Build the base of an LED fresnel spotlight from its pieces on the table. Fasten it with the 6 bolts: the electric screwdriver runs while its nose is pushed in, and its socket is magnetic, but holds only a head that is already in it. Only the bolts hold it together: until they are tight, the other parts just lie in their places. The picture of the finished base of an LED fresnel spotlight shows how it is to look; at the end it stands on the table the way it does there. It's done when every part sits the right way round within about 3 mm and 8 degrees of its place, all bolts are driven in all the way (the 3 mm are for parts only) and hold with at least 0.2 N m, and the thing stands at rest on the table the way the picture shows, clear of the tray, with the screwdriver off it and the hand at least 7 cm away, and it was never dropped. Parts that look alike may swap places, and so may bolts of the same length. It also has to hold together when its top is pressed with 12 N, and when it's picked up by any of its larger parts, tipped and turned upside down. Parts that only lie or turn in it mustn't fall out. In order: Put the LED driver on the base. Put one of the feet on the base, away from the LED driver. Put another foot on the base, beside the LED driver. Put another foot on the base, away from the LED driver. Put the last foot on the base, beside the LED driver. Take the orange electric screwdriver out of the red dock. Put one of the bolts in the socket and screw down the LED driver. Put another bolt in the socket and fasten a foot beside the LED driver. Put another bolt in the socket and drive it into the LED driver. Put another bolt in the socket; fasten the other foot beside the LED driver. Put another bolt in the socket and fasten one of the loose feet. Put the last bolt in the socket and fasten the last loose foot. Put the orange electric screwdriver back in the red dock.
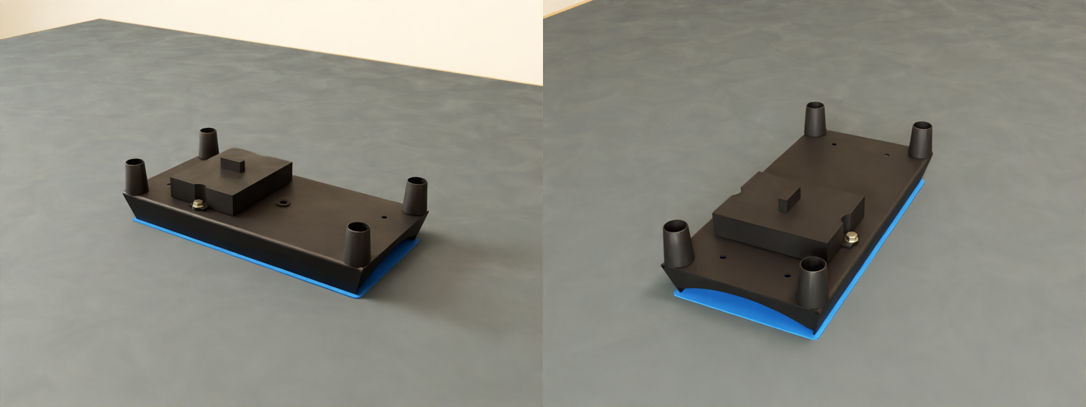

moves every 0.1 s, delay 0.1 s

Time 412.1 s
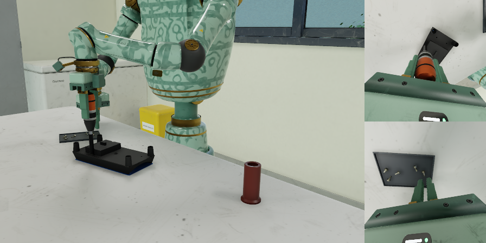C515 R420589570499600501582500557009e416537642 L435561502500600500533500595036e506517503

hold
hold
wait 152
R500501500 L500501500
R499503501 L500499500
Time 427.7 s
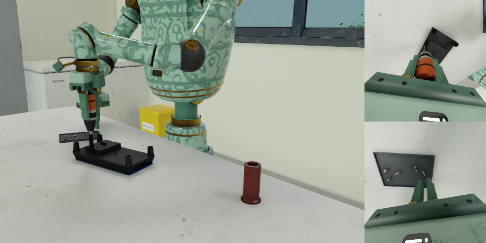C515 R420589570499600501582500557009e416537642 L435561502500600500533500595036e506517503

R498506502 L500494501
R497509502 L500488501
R498510502 L501482501
R500510502 L502480501
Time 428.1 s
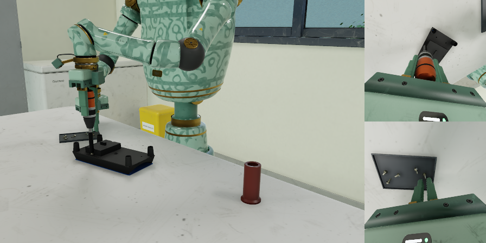C515 R419592570500600501582500557009e416537642 L435558502500600500533500595036e506516502

R501509501 L501483501
R500506501 L500487500
R500504501 L500493500
R500503501
